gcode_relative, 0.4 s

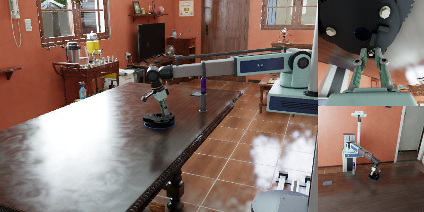R 678 228 57, -19 -23 -95, 76 -65 1, 20. Base. Camera -27 1755 578, 42 -86 -28, -90 -43 -2

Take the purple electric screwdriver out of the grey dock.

G91 G1 X-2.9 Y-4.1 Z24.0 A0.1 B-0.2 C0.0 S22.7
